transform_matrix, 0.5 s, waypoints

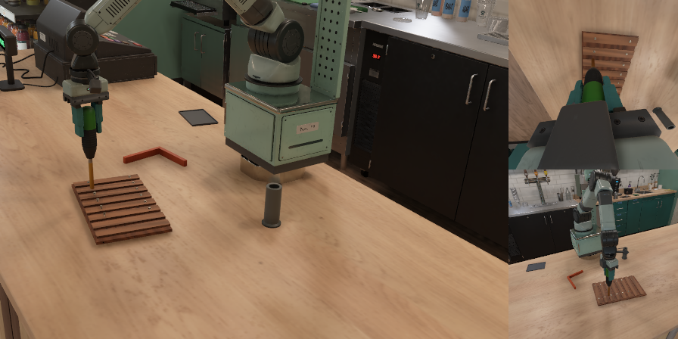R 526 -69 192, 0 1 -100, -100 -9 0, 36. Camera 1018 1282 736, -54 -73 -41, -82 57 6
matrix: 0.087 -0.996 -0.004 0.526 -0.996 -0.087 0.005 -0.069 -0.006 0.003 -1.000 0.192; gripper: 0.036

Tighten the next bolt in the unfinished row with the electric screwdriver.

matrix: 0.086 -0.996 -0.004 0.526 -0.996 -0.086 0.005 -0.055 -0.006 0.003 -1.000 0.192; gripper: 0.026
